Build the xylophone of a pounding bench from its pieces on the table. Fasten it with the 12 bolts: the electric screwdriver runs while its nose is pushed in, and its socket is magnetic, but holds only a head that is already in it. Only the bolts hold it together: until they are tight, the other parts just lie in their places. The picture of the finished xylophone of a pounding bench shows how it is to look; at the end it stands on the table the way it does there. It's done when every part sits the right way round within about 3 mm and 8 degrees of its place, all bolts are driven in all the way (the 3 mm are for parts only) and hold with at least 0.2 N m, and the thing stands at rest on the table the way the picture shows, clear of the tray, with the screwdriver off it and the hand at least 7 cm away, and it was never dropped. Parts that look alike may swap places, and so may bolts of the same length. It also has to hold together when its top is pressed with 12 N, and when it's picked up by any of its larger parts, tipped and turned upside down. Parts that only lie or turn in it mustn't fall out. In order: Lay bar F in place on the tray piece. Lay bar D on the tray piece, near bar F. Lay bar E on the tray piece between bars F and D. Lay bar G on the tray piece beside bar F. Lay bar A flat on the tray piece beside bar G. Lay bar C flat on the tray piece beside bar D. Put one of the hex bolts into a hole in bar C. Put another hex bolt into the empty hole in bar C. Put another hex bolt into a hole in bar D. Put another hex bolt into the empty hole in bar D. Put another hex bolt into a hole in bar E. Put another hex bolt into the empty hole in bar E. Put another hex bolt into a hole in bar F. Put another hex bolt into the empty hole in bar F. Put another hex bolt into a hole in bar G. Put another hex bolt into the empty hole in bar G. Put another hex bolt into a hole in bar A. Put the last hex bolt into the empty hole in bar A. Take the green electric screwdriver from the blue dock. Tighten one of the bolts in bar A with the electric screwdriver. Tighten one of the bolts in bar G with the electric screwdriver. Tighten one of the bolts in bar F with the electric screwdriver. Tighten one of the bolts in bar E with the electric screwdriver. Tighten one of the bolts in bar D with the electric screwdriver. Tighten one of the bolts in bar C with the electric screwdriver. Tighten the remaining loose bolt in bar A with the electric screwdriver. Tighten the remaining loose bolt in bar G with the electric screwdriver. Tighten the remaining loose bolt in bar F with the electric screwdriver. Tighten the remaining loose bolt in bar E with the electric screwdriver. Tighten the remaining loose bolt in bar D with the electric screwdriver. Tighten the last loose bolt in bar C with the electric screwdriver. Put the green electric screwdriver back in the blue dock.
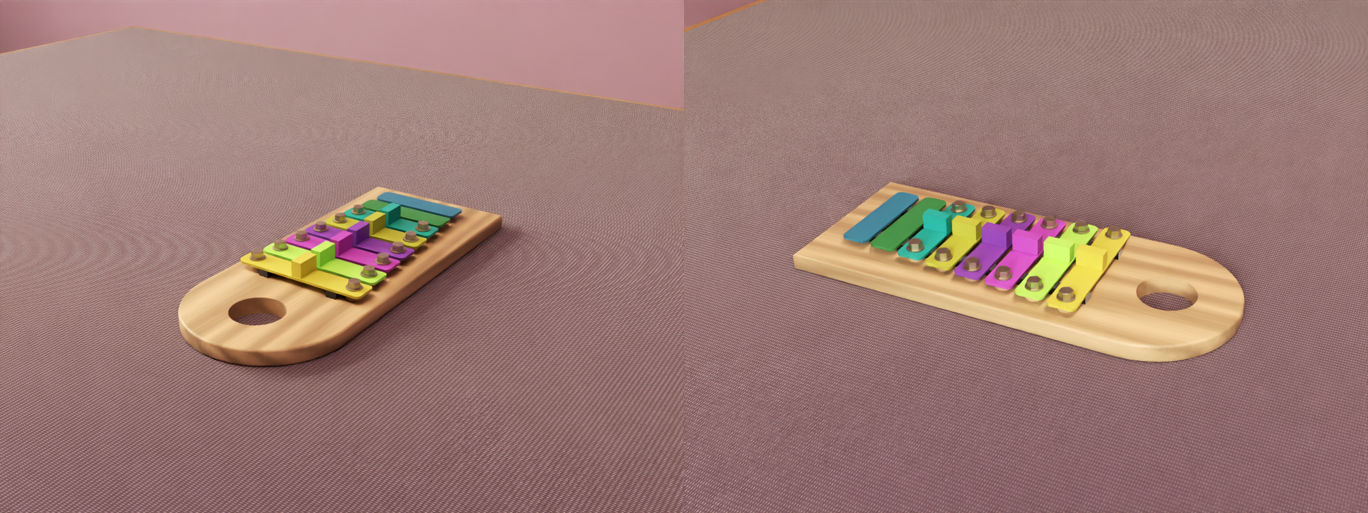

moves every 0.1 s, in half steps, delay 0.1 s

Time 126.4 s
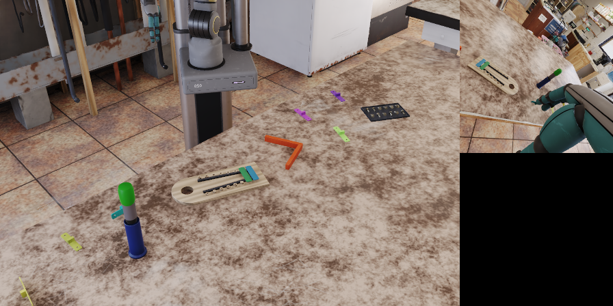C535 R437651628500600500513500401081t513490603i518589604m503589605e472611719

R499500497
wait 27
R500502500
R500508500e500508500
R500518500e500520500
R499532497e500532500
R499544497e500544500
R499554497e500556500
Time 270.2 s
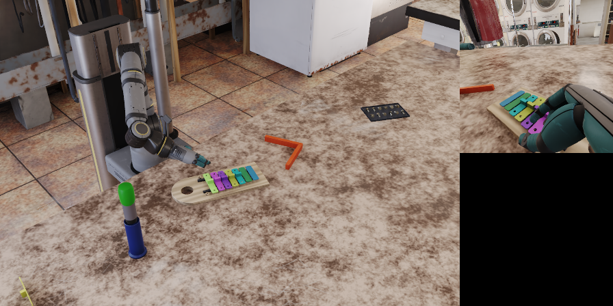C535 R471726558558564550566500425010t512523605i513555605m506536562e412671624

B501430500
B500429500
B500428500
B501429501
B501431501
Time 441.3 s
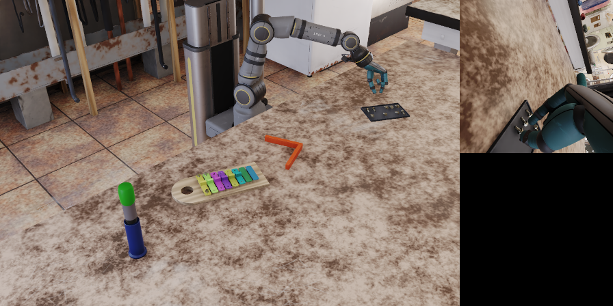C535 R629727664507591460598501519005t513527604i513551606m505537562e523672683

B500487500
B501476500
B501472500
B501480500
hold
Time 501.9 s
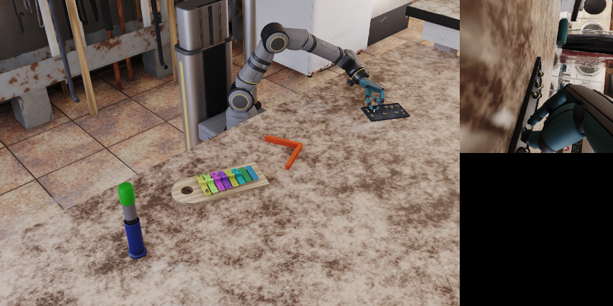C535 R625739654490566426596487475002t512528604i513549605m506537561e533678676

Rt500499500i500501500
Ri500501500
Rt500498500i500502500
hold
Rt500498500
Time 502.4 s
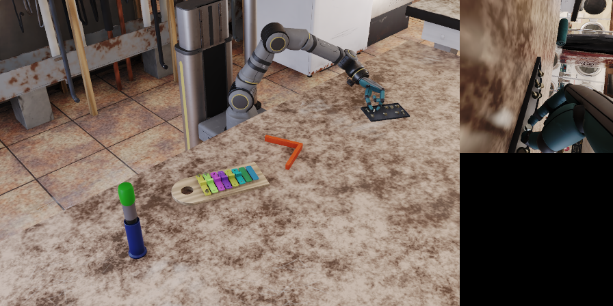C535 R625739654490566426596487475004t511527604i513550606m506537561e533678676

hold
hold
Rt501499500
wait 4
R499500497502502501500
R499500497504508509500
R502500497505512515500
R502500497507516520500
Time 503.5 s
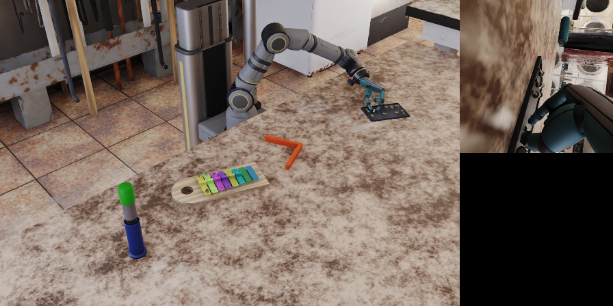C535 R625739653487567427596489473006t512525604i513551606m506537561e534679676

R502498497507516520500i500501500
R501498498505512515500t500500501i499502500m500500501
Rt500501501
Ri500501500
Rm500500501
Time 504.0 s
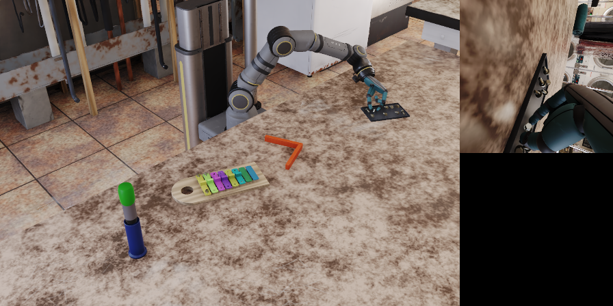C535 R625739653474567431594500465006t512526605i513552606m506537562e539682676

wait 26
R499500497
R500500496
Rt501501500i500499500
R498498496
R497498498500494500500
R491496499500484500500
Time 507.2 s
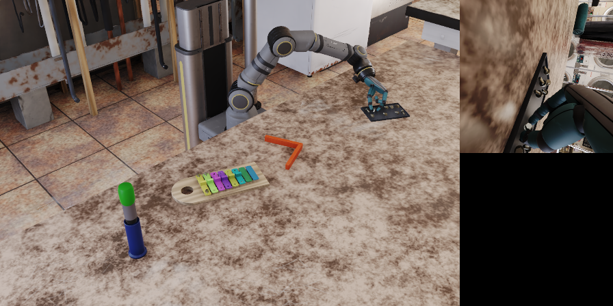C535 R625739653474567431594500465005t513527605i513552606m506537562e539682675

R490496501500480500500
hold
R496498500500492500500
R501500498
R503500499
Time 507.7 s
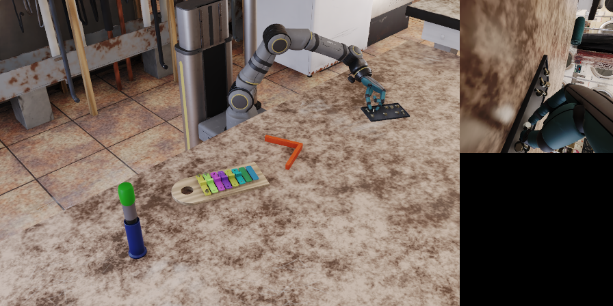C535 R624738653480567428597500474004t513527605i513552606m506537562e535679675

hold
hold
hold
hold
R499500497
